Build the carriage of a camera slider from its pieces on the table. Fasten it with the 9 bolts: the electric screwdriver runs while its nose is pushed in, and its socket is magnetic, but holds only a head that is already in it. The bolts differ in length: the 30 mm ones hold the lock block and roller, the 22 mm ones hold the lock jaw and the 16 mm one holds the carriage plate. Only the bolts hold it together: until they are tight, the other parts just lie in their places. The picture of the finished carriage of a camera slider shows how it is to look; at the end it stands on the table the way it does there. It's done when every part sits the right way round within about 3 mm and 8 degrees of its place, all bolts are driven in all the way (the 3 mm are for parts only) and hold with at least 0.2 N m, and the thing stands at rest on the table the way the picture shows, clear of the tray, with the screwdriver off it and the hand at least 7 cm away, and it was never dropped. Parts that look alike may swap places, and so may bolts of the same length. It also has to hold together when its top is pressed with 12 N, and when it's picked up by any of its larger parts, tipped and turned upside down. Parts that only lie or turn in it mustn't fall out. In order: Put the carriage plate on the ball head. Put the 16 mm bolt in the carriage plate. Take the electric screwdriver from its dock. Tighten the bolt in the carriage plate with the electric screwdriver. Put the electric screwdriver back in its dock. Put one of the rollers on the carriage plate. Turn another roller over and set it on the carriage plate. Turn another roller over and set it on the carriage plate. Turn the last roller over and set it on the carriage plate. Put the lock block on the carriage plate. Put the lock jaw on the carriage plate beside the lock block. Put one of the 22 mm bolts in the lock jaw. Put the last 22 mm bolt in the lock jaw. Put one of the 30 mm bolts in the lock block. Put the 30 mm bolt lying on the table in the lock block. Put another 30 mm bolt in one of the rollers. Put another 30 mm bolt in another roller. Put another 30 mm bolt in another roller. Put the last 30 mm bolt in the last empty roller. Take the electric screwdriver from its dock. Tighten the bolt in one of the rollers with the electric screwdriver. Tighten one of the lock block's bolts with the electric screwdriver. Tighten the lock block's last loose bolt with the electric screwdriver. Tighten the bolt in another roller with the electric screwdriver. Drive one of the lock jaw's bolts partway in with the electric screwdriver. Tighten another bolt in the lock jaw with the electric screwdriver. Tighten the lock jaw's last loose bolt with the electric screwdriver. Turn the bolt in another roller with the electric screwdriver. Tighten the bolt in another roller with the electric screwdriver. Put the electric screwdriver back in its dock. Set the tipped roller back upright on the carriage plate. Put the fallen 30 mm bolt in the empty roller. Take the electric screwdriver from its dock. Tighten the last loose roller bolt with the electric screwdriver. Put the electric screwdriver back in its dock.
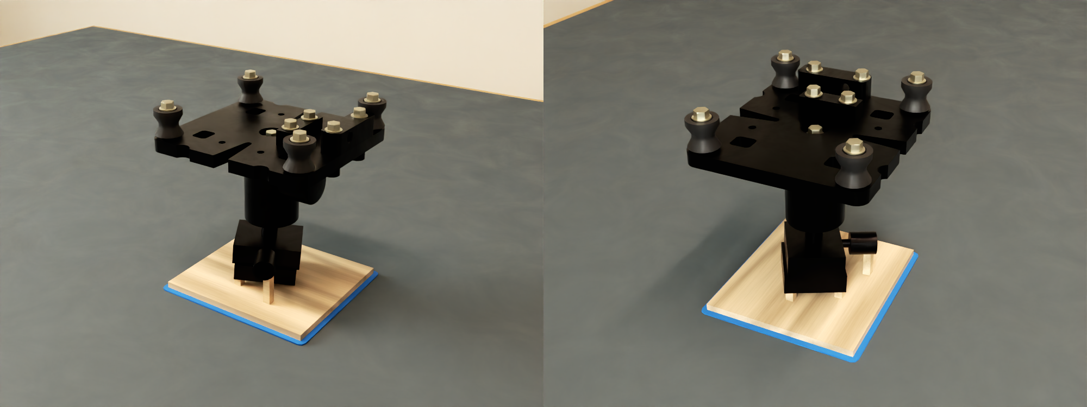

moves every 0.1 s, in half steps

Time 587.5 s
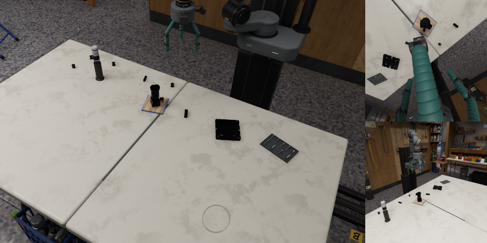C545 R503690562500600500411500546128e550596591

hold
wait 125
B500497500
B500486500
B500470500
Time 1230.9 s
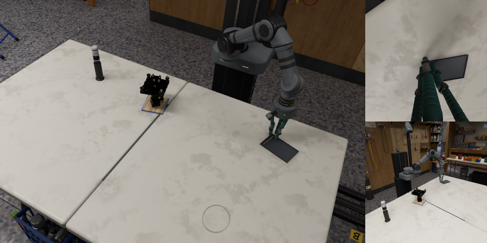C545 R615767505500600500598500480022e592652541

R500508500
R500500500
hold
hold
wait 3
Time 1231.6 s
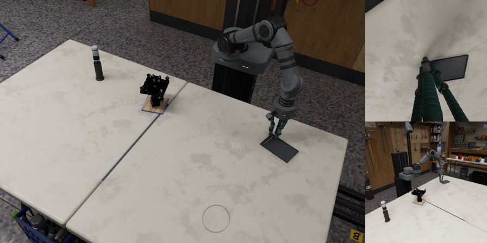C545 R615767505500600500598500480022e592653541

hold
R500500500500500500478
R500500500502502501500
R497500501
hold
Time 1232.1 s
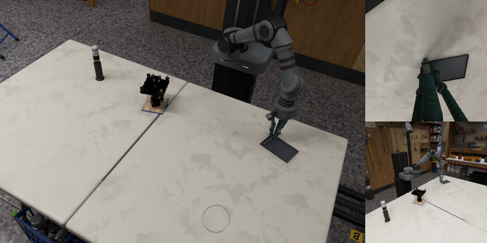C545 R615767505500600501598500479015e592653541

hold
R500502500
hold
hold
hold
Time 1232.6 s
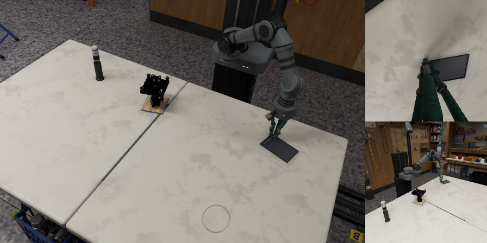C545 R615767505500600501598500479015e592653541

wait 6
R500492500
R498476499499502502500
R485464502497512505500
R464464508496528510500
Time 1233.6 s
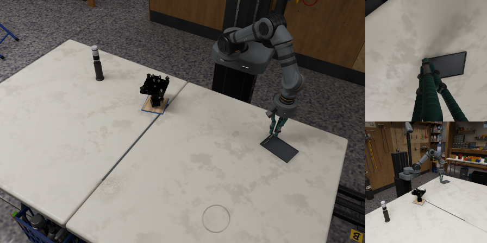C545 R614763505498600499597501475015e591650543

R444466514496542514500
R430464517494552520500
R419460520495560523500
R410456519494566525500
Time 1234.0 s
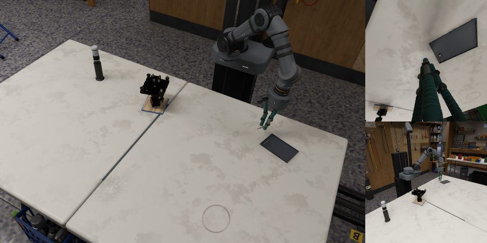C545 R600755509486599498581510442015e586643548

R405456520493570526500
R406458521492570528500
R407460524487570528500
R404462525484570530500
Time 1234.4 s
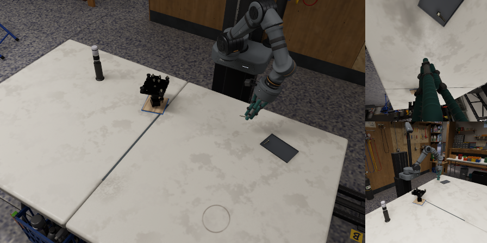C545 R580746513469595503539515409015e580639552

R401462525479568529500
R401464525474566531500
R402464524471566531500
R405466523468564532500
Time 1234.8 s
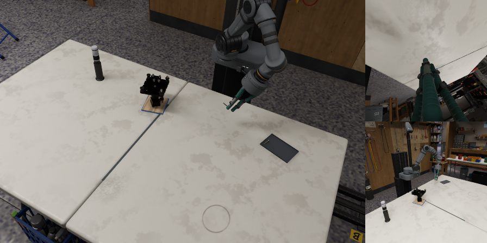C545 R559738519452588506488500401015e575636556

R405468523467564534500
R401470525464562534500
R401472525462560535500
R401474525457558534500
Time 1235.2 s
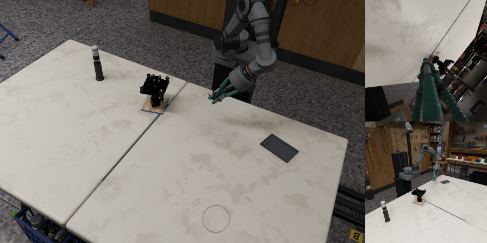C545 R538731524436576510449468420015e569635557

R404476525453554534500
R404478525450550535500
R404480525449546536500
R402482524449546536500
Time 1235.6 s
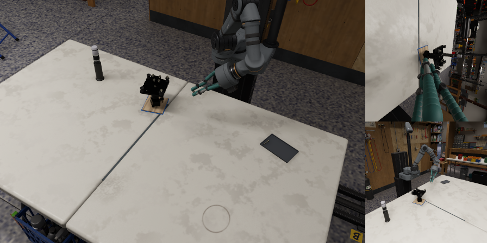C545 R517727529423563511439431461015e563636558

R405484523446544537500
R405486523443540538500
R407488524442536537500
R406490526440532535500
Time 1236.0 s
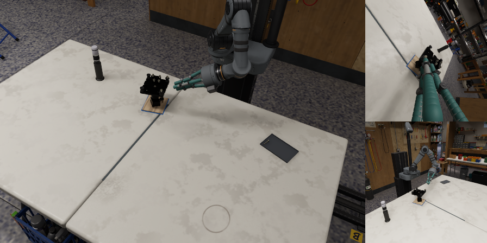C545 R497723534412546514456411512015e556639554

R407492524440528535500
R409494521439524537500
R413494521439520537500e451542488
R421494521443518535500
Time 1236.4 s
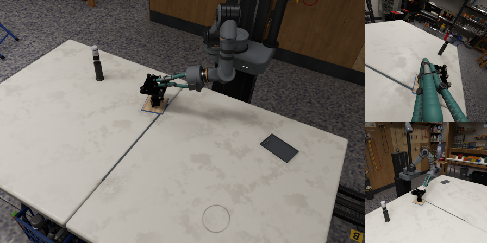C545 R478722539405528515485420558015e546647551

R427494522448516531500
R434496518454514528500
R447502516463512522500
R462508512473508516500
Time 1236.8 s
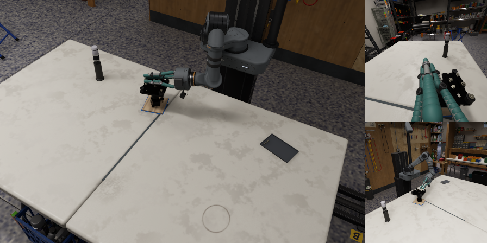C545 R463721543403515519507443582015e536655549

R477514507484504511500
R489524503
R497522501
R500512500
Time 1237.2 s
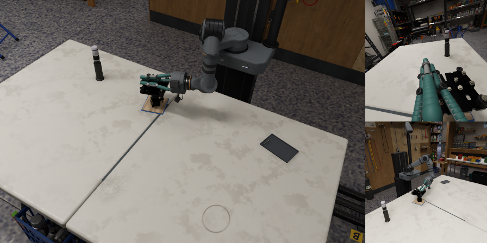C545 R460725544403511520512450586015e534660546

hold
hold
hold
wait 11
R501502498501500498500
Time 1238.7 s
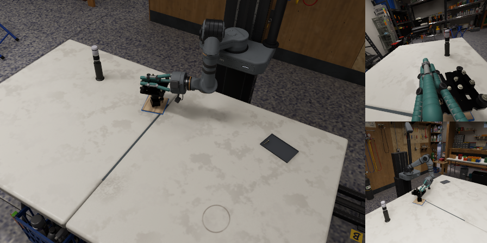C545 R460725544403512520511450586015e534660546

R501504498
hold
R500502500
R500502500
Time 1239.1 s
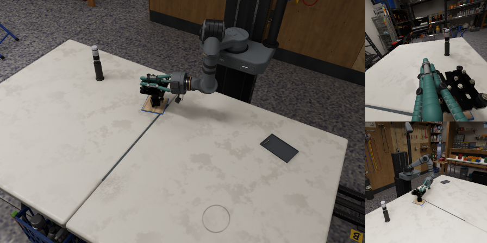C545 R460726544403512520511449585015e534661546

R500502500
R500502500
R500502500
R500502500
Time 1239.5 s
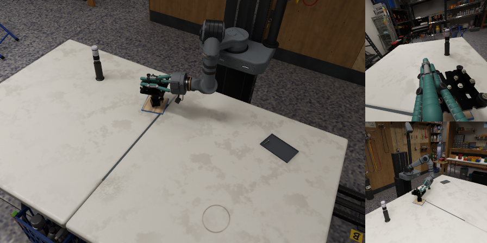C545 R460726544403512520511449585015e534661545

R500502500
hold
hold
hold
hold
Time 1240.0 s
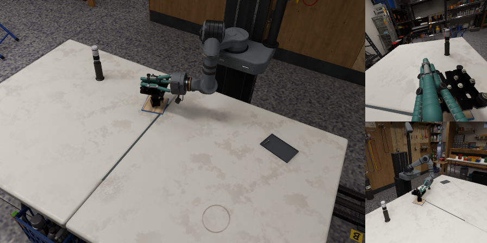C545 R460726544403512520511449585015e534661545

hold
hold
R500502500
hold
hold
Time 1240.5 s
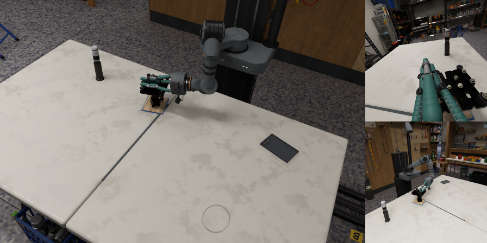C545 R461726544403512520511449585015e534661545

hold
hold
R498502499
hold
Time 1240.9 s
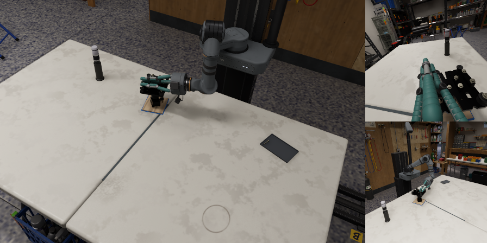C545 R460726544403512520511449585015e534661545

R500500500
hold
R500502500
hold
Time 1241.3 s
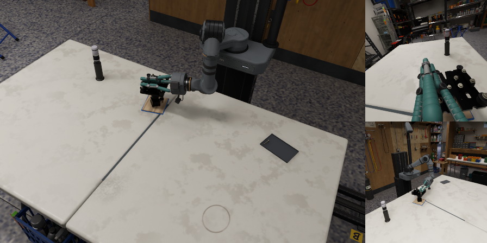C545 R460726544403512520511449585015e534661545

hold
hold
hold
hold
hold
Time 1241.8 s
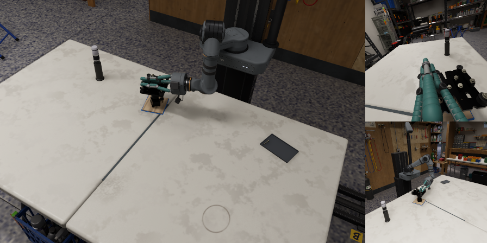C545 R460726544403512520511449585015e534661545

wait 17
R500500500
R500498500
hold
R499500502
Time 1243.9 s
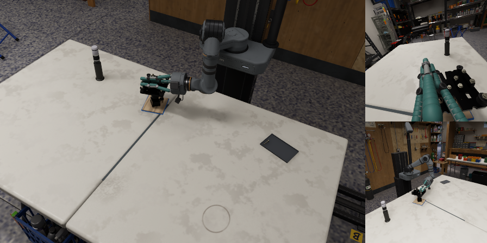C545 R460726544403512520511449585015e534661546

R499502502502500501500
hold
hold
R498502499
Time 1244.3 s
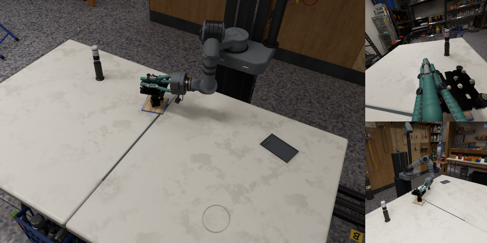C545 R460727544403512520511448585015e534661545

hold
hold
hold
hold
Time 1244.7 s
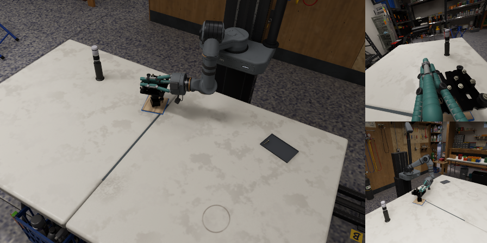C545 R460727544403512520511449585015e533662545

R500502500
hold
R502502501
R502502501
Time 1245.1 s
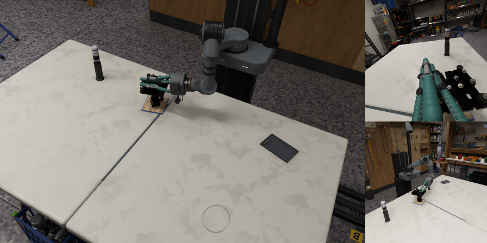C545 R460727544403512520511449585015e534662545

R500502500
R498502499
R499502497
R501502498
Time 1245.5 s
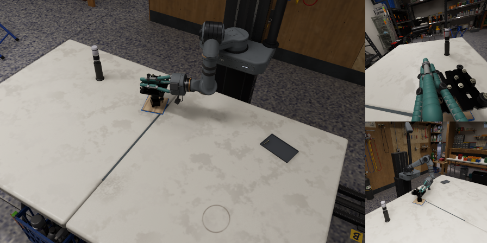C545 R460727544403512520511449585015e533662545

hold
R502502501
hold
R499502502
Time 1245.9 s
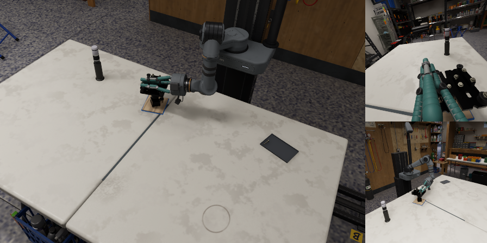C545 R460728544403512520511449585015e534663545

hold
R500502500
hold
hold
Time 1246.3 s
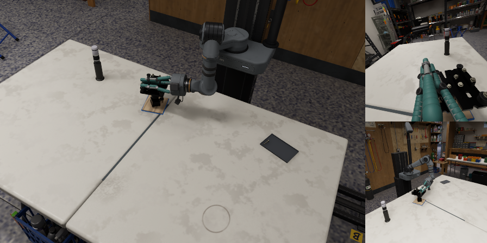C545 R460728544403512520511449585015e534663544

hold
hold
hold
hold
hold
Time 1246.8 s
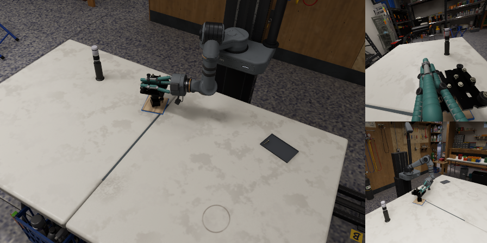C545 R460728544403512520511449585015e534663544

hold
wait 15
R500502500
R498504499
R498506499
